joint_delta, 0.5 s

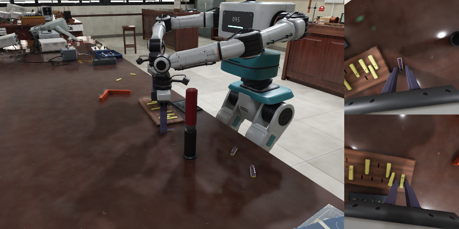R joints 85 34 -100 92 -95 77 65, 484 -158 23, 0 0 -100, -11 -99 0, 23. L joints 83 15 -100 51 -87 76 13, 600 144 13, 1 0 -100, 40 92 0, 27. Torso joints 314. Base. Camera 1022 988 489, -44 -80 -40, -88 48 0

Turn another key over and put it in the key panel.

R500500500500500500500500 L500500500500500500500473 B500500500
